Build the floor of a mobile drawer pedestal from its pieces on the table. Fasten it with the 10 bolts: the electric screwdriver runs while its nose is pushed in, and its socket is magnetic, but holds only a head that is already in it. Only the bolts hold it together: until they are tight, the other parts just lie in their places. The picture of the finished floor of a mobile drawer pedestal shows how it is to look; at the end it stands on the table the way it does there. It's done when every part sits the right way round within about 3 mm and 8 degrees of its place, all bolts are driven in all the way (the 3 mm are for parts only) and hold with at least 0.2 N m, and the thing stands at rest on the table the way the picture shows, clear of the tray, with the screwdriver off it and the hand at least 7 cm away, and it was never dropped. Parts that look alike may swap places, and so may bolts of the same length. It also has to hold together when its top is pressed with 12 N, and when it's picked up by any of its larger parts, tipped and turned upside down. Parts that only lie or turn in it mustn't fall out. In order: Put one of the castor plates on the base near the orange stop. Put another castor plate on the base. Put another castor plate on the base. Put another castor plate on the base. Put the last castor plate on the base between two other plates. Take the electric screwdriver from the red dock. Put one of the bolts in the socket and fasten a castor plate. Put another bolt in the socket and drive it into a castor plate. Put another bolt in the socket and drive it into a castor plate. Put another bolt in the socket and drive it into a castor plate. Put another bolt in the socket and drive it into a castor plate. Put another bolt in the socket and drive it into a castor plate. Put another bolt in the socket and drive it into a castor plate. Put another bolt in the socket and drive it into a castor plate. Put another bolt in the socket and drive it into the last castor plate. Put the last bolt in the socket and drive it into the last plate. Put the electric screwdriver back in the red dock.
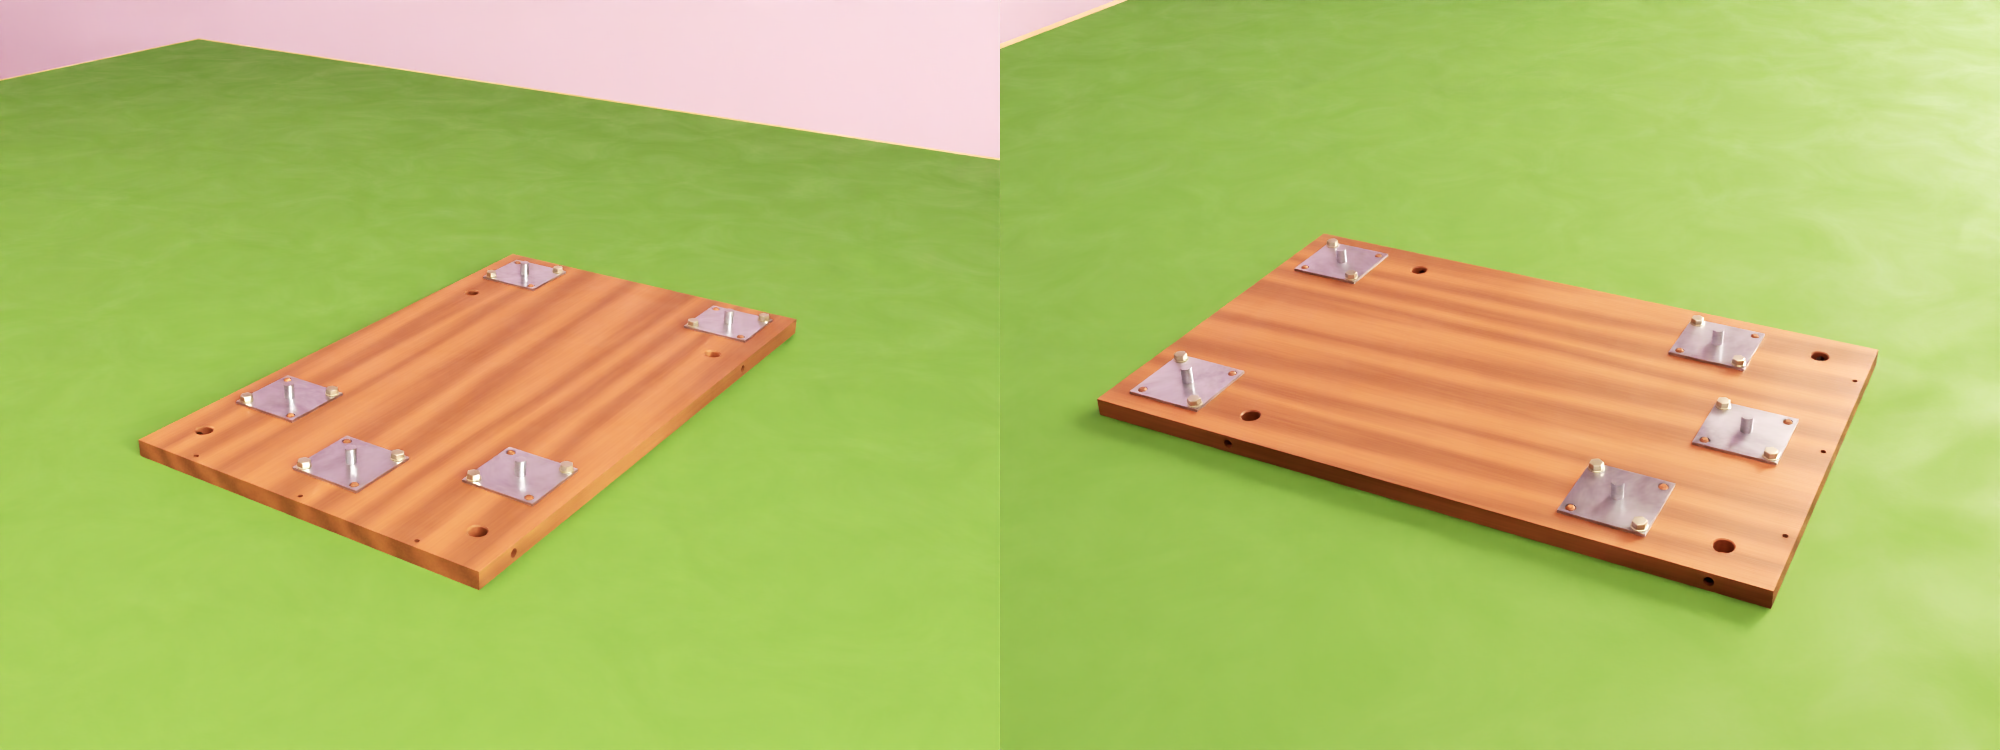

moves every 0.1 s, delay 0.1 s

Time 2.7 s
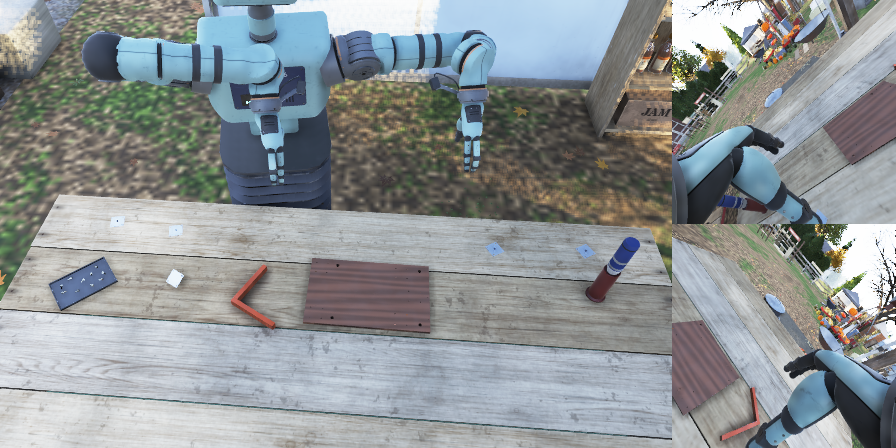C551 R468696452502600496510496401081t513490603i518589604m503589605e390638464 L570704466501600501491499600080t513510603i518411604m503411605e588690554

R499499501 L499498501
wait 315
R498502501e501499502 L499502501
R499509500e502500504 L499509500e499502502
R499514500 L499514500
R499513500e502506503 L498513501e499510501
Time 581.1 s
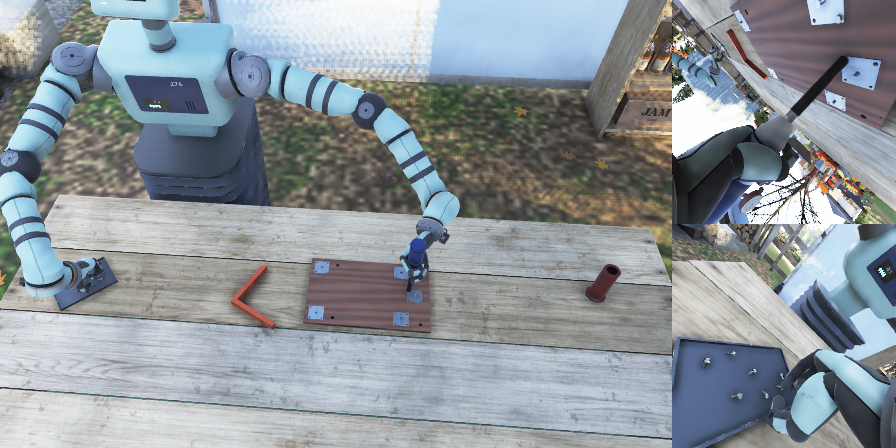C551 R341781428500600505528496596005t515527591i515552591m506537562e311715469 L546751410520514403597484518000t531445585i516471561m505472560e519701503

hold
hold
hold
hold
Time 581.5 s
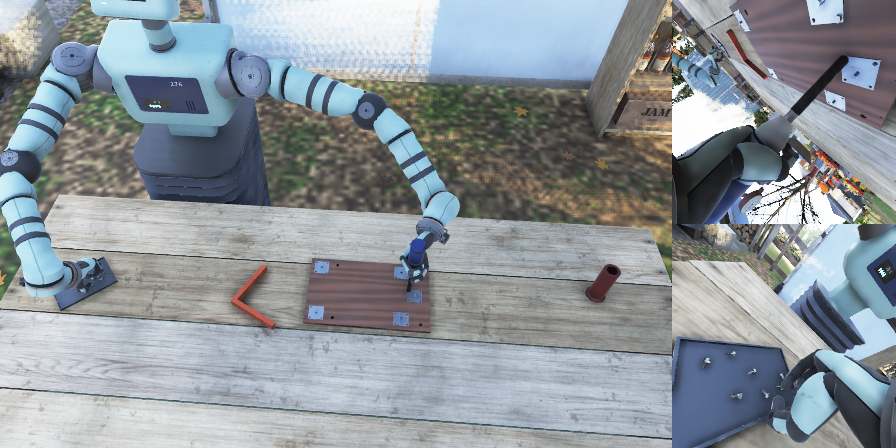C551 R341781428500600505528496596005t515527591i515552591m506537562e311715469 L546751410520514403597484518000t531445585i516471561m505472560e519701503

hold
hold
Lm500491486
hold
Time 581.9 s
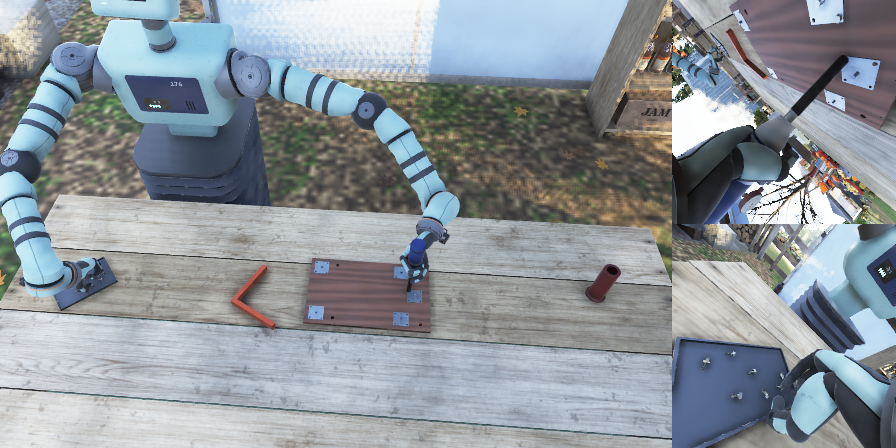C551 R341781428500600505528496596005t515527591i515552591m506537562e311715469 L546751410521514403597484518000t531445585i517471561m505472560e519701503

hold
hold
hold
Lm499491487
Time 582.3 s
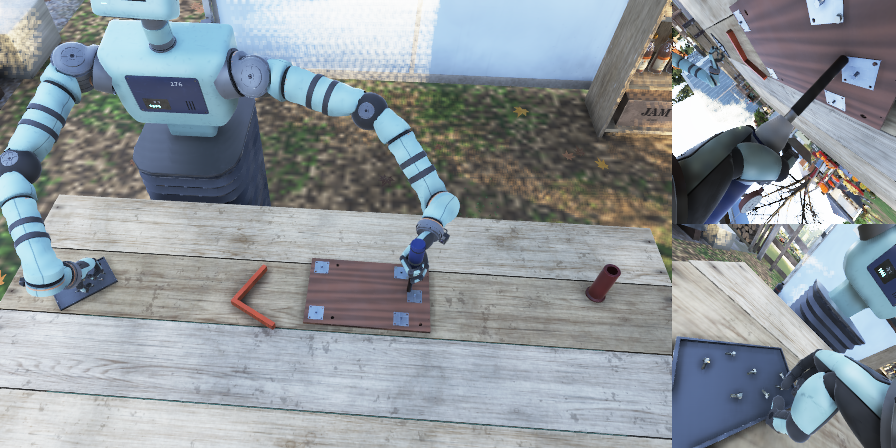C551 R341781428500600505528496596005t515527591i515552591m506537562e311715469 L546751410520514403597484518000t531445585i517471561m505472560e519701503

L497501499501500498500
L494501496505500495500
L490502492508500492500
L487504488511501490500
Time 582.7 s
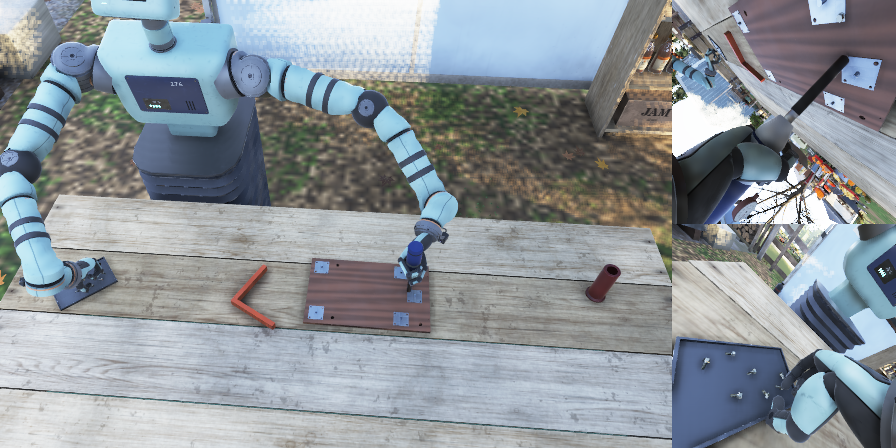C551 R341781428499600505528496596005t515527591i515552591m506537562e311715469 L544752408521519404596479517000t531445585i516471561m504472560e519700503

L487505487513501488500
L487506487514500488500
L489505490511500490500m500491486e493490485
L493502495507500493500
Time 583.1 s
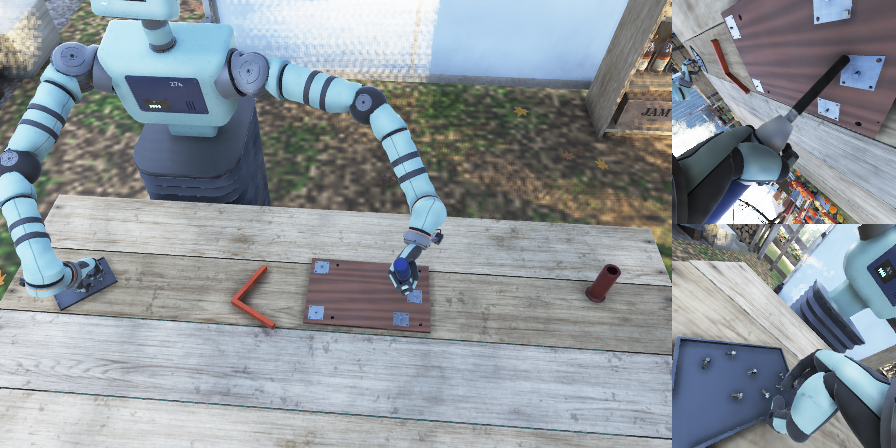C551 R341781428499600505528495596005t515527591i515552591m506537562e311715469 L539756402526534410590458510000t531445585i516471561m504472560e517693498

L498496500
L502490504498500502500m501491487
L506485510492500507500
L509482516487500510500
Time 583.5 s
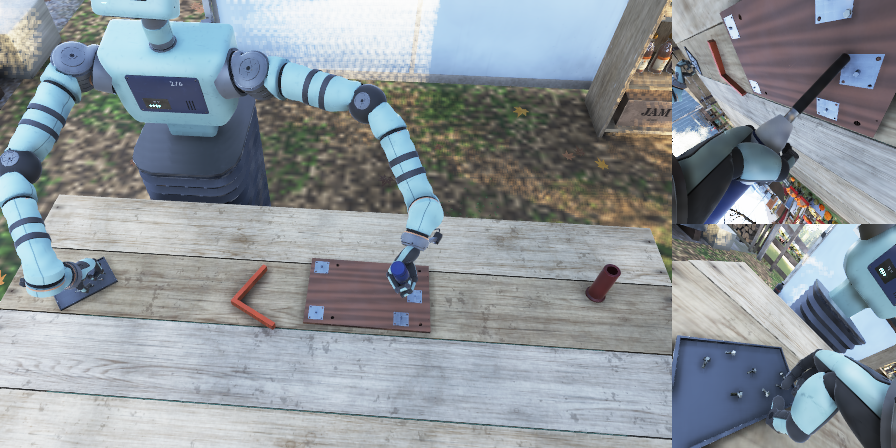C551 R341781428499600505528496596005t515527591i515552591m506537562e311714469 L540754403525532409591461511000t531445585i517471561m505472560e517691499

L510482519486500512500
L511485519486501512500
L510489515487501510500
L507493510491500507500i500493481
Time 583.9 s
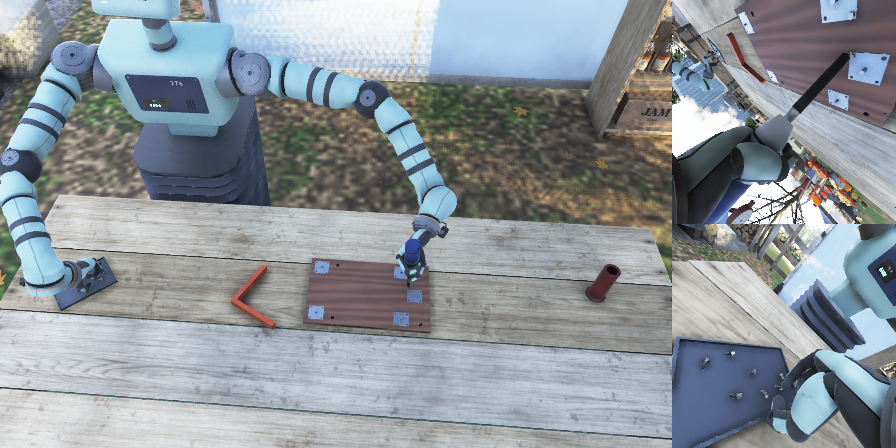C551 R341781428499600505528496596005t515527591i515552591m506537562e311714469 L544748409521519404596478517000t531445585i517471561m505472560e520693504

L503496506495500504500
L500497503t497492496
Lm499491486
hold
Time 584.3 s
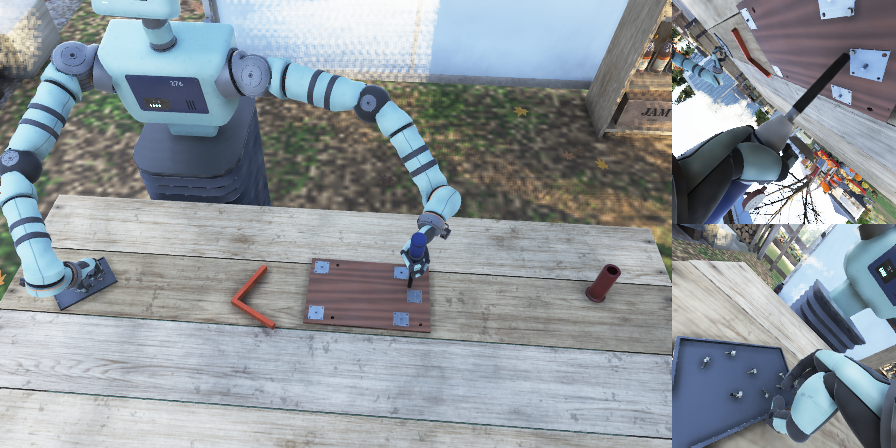C551 R341781428499600505528496596005t515527591i515552591m506537562e312714469 L546747411520513403597484518000t530445586i516471561m505472560e520697505

hold
hold
Li501493482
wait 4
Li502493481m501491486
Lt498491494
hold
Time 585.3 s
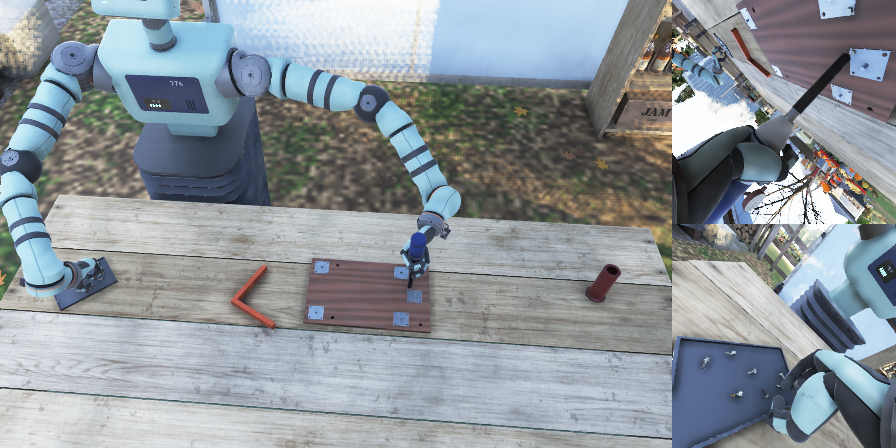C551 R341781428499600505528496596005t515527591i515552591m506537562e312714469 L546747411520513403597484518000t530445586i516471561m505472560e520697505

hold
hold
hold
hold
hold
Lm499491486
hold
hold
Lt498491494
Li501493482
hold
hold
hold
hold
hold
Lt497491493
Lm500491486
hold
hold
hold
Lt498492495
hold
hold
Lt497493495
hold
Lt497493496m501491486
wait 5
Lm500491486
hold
hold
Lt498493496m499491486
hold
hold
hold
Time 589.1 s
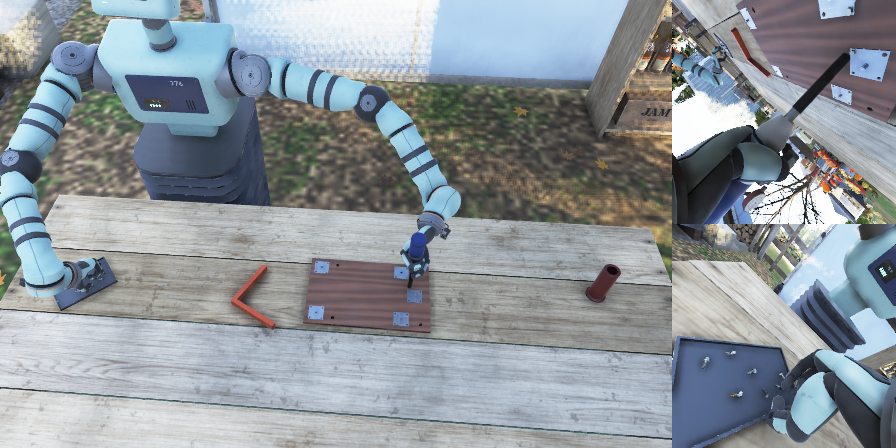C551 R341781428499600505528496596005t515527591i515552591m506537562e312715469 L546747411520513403597484518000t531445586i516471561m504472560e520697505

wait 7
Lt498492495
Lm500491486
Li500493482
hold
hold
hold
L498496502
L495492503i501493482m501491487
L490486504499500500500
L481475507498500500500
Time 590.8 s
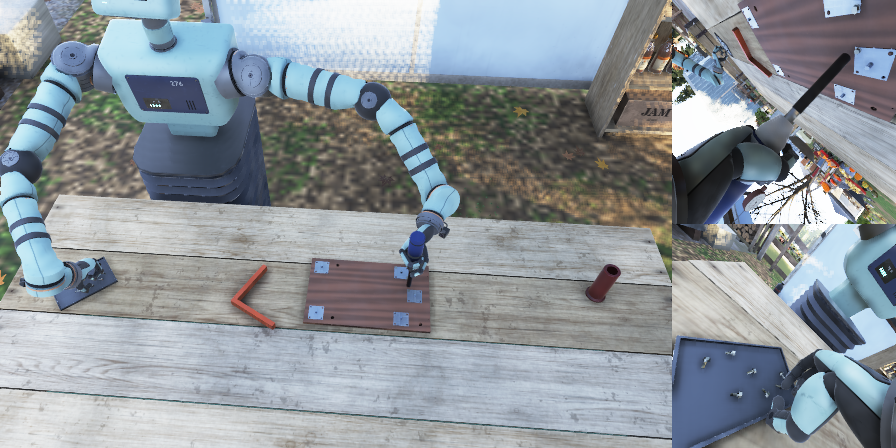C551 R341781428499600505528496596005t515527591i515552591m506537562e312715469 L544745411520512403597485518000t531445586i516471561m505472560e521694507

L473467510498502500500
L467466509499506500500
L462470506499509500500
L456479505499512500500m500491486
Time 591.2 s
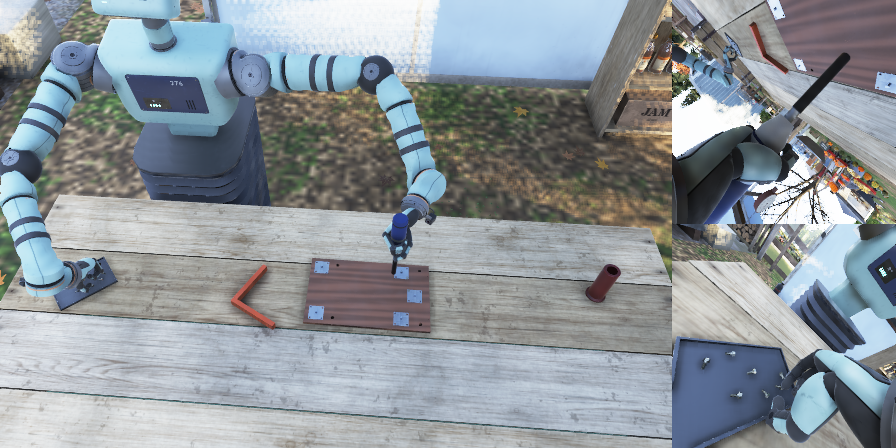C551 R341781428499600505528496596005t515527591i515552591m506537562e312715469 L532733414516510402598485514000t531445586i516471561m505472560e522683514

L451486505500514500500
L449491506501514500500
L450493507501514500500m499491486
L450493506500514501500i501493482
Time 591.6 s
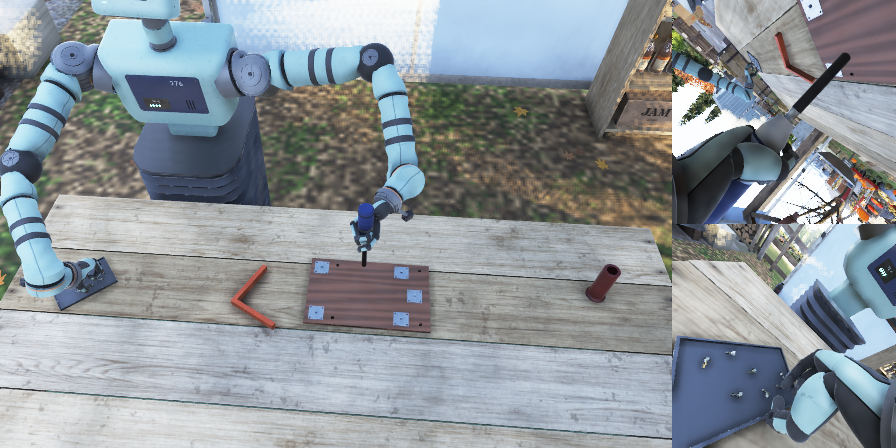C551 R341781428499600505528495596005t515527591i515552591m506537562e312715469 L511728416497509400599485496000t531445586i516471561m505472560e521677518

L449493505500514501500
L448493505501515500500
L447493505501515500500
L448495506500514500500i502493482
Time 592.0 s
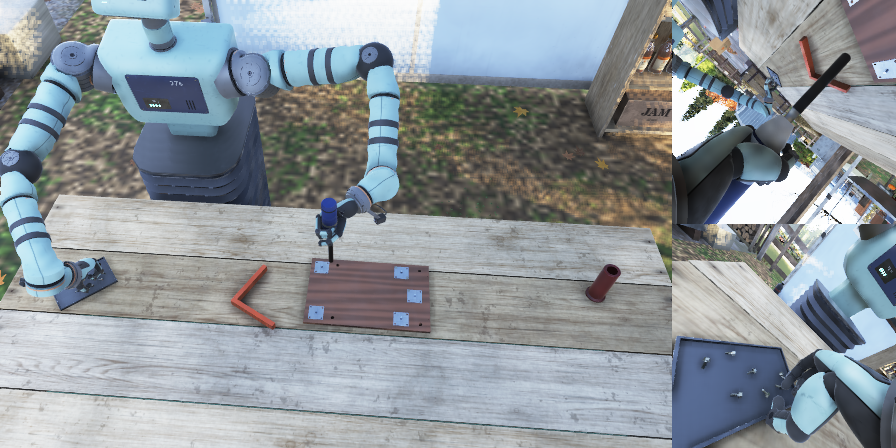C551 R341781428499600505528496596005t515527591i515552591m506537562e312715469 L488726419477509403596485476000t531445586i516471561m504472560e521676517

L449496507500514500500
L449494507501514500500t497492495
R498499502 L449493507501514500500
R496500502 L449493508500514500500e497507481
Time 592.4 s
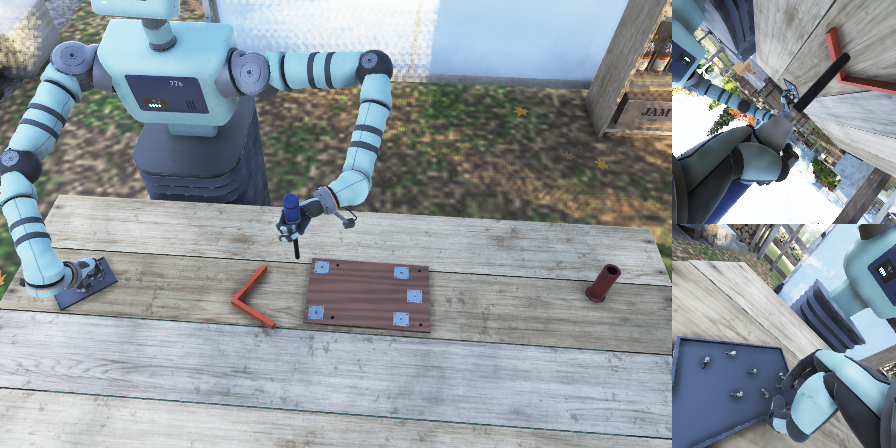C551 R341781428499600505528496596005t515527591i515552591m506537562e312715469 L465725422458509410589486457000t531445586i517471560m504472560e521679513

R495501502499499500500e502500500 L449493508500514500500
R496502504499498500500 L449492510500514499500
R496505504500498500500 L448494512501513499500m500491487
R496502501 L449493512501513500500t498492495i501493482e491507475
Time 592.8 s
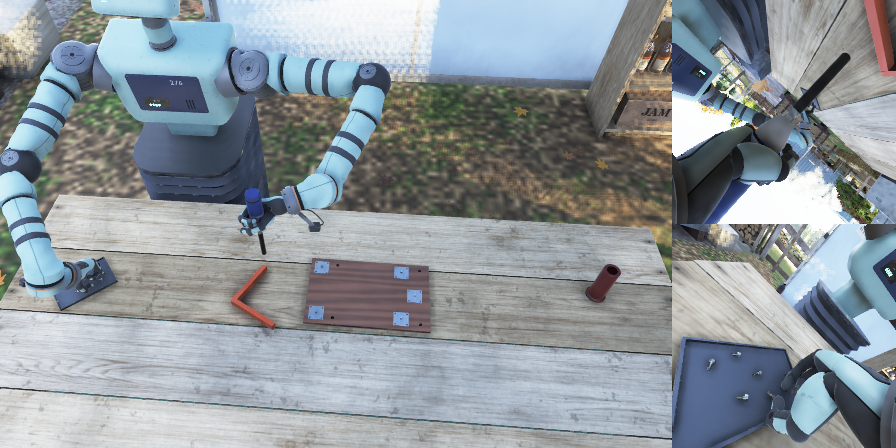C551 R339783428499600504526496597005t515527591i515552591m506537562e311715470 L442723426441509420579485440000t531445586i517471560m504472560e519682506

R497503502e505504499 L451495513501514500500
R499503503 L452495513500514500500
R499503502 L451495512500513500500
R499501501 L453492509500511499500e481504468
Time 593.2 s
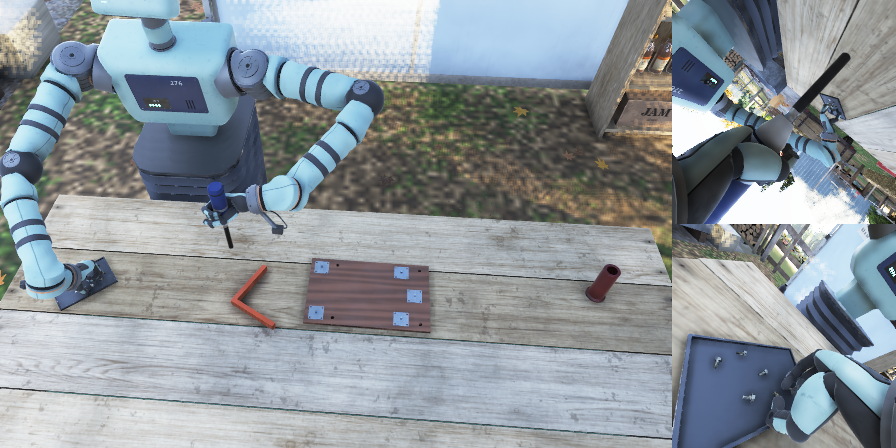C551 R339785428499600504525496597005t515527591i515552591m506537562e311716470 L418721432424508435563486424000t531445586i516471560m504472560e513688492

R499502502 L456491506500509499500
R498501502 L466492505501506499500
L478494503
R500499503 L489497503500501500500
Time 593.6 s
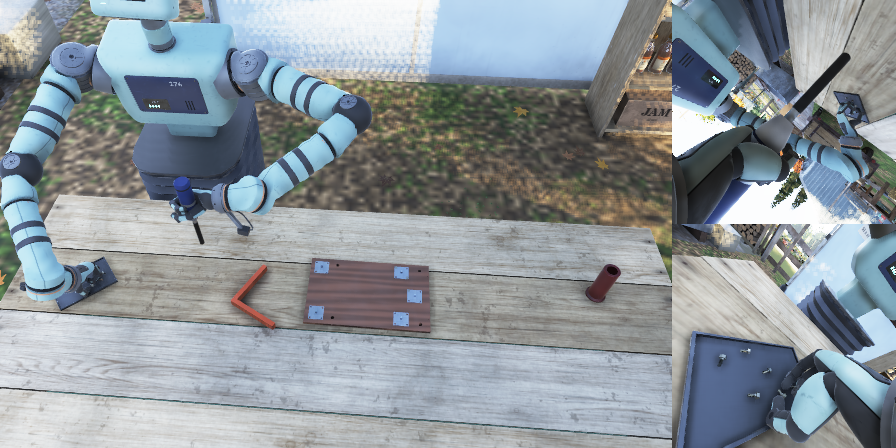C551 R338786428499600504525496597005t515527591i515552591m506537562e311717470 L403719434419509442556486418000t531445586i516471560m504472560e507688484

L497498502
hold
Rt500500499 L500498501500500499500m501491486
hold
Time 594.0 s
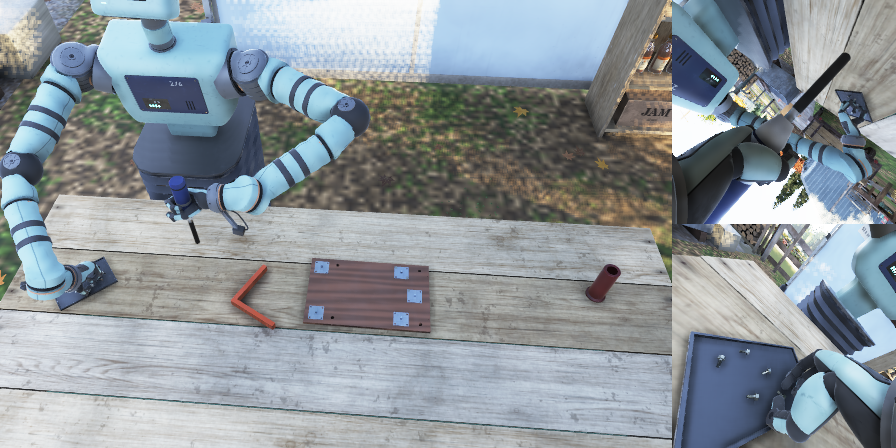C551 R338786429499600504525496597005t515527591i515552591m506537562e311717470 L402719434418509443556486418000t531445586i516471560m505472560e506689482

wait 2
Rt500502501i500498501
Rt500504501i501496501 Lm500491486
Ri501496501
R499499501t500504500i501495500
